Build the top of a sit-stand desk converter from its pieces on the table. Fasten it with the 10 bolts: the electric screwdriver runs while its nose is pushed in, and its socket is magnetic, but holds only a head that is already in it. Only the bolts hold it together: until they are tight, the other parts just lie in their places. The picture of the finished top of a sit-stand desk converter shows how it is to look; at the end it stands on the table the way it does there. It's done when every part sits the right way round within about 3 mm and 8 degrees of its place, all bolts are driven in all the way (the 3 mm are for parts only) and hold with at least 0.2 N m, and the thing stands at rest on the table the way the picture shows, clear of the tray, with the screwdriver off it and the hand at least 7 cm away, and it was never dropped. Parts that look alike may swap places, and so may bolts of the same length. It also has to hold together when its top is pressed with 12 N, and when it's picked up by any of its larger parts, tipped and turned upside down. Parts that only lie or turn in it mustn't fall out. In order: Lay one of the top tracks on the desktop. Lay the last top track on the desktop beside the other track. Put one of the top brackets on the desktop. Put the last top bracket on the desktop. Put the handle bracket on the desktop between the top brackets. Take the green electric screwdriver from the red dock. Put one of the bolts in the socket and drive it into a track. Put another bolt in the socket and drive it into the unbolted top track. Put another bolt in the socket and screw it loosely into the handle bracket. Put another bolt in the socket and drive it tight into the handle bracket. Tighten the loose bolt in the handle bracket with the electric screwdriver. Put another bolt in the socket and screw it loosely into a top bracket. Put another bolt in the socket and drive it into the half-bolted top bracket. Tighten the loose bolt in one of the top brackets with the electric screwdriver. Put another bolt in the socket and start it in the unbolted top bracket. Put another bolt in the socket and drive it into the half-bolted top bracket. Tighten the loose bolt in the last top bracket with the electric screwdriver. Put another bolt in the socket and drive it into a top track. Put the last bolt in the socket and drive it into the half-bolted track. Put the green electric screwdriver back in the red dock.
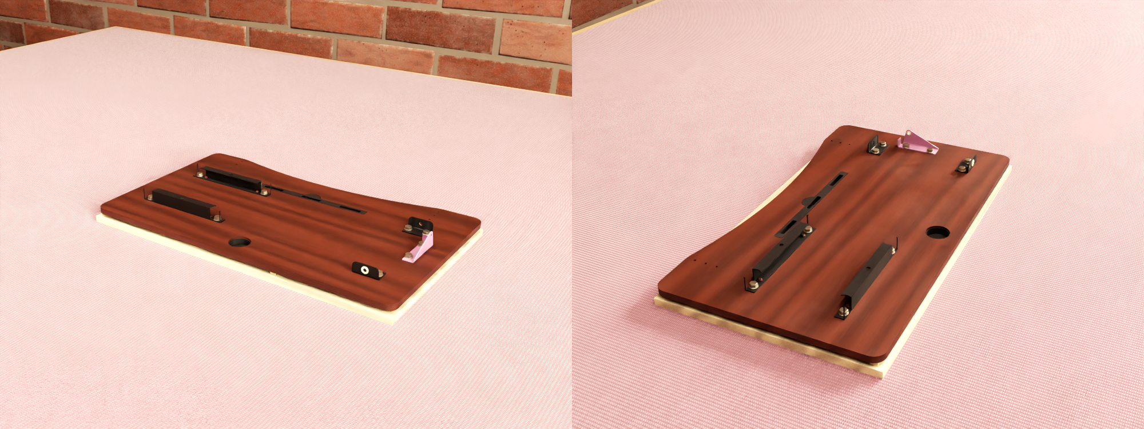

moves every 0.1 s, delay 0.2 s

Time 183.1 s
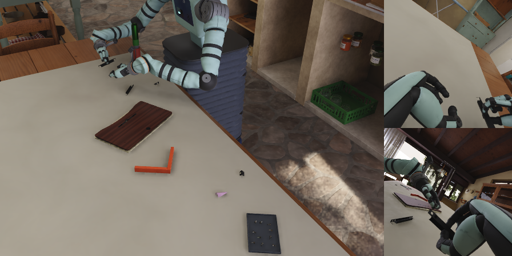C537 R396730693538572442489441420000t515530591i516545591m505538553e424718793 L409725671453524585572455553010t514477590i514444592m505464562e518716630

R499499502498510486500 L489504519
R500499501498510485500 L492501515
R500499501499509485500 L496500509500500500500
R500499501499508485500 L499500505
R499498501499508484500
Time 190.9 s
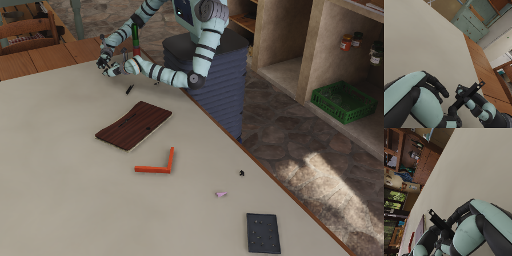C537 R395727688553482417435555447000t515530591i516545592m505538553e423715802 L398730687458520588575454547010t514477590i514444592m505464562e506720639

L498500507
L499500506
L499499504
L500499503
hold
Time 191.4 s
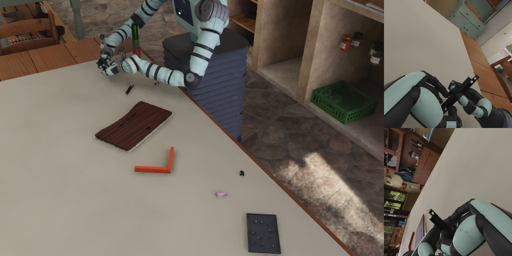C537 R396727688553482417435555447000t515530591i516545592m505538553e423715802 L396731691461521590577454544010t514477590i514444592m505464562e502720641

hold
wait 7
L500499500
hold
L500499501
hold
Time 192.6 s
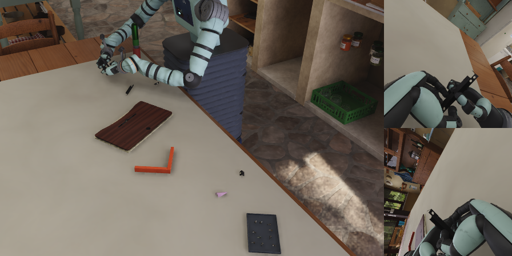C537 R396727688553482417435555447000t515530591i516545592m505538553e423715802 L396732692461521590577454544010t514477590i514444592m505464562e502720641

hold
L501498500
hold
Lt500496500i500505500
Lt501495500i501505500
Li501505500
Lt500497500i501505500
Li501505500
